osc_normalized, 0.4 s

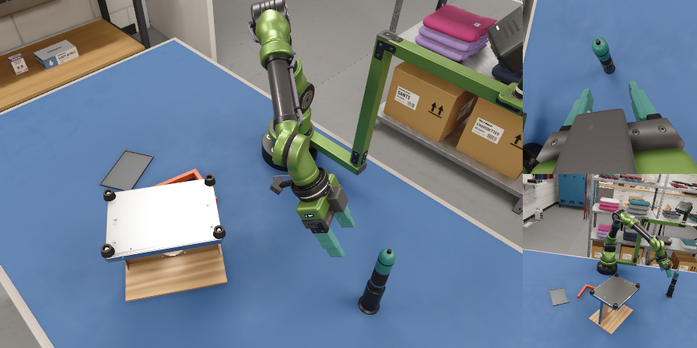R 278 382 219, -20 49 -85, 93 38 0, 65. Camera 737 625 913, -49 -49 -72, -72 70 1

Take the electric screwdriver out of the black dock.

[-0.164, 0.366, -0.163, 0.145, 0.063, 0.192, -0.37]
